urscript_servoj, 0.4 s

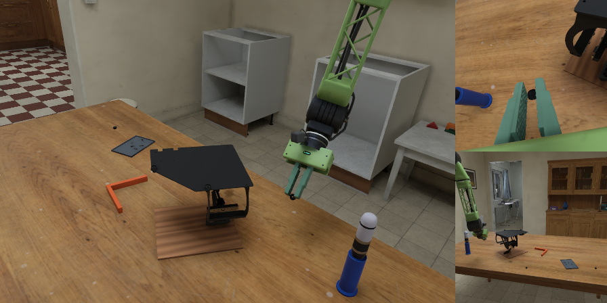R joints 4 40 131 95 46 14, 708 129 158, 22 70 -68, 95 -32 -3, 14. Torso joints 651. Base. Camera 708 815 643, 20 -85 -48, -96 -26 5
servoj([0.0661, 0.6978, 2.2876, 1.6558, 0.7949, 0.2464])
rq_move(221)
set_torso([0.651])
set_base([0.000, 0.000, 0.0000])

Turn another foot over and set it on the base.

servoj([0.0873, 0.7267, 2.2766, 1.8201, 1.0729, 0.1374])
rq_move(232)
set_base([0.000, 0.000, 0.0001])
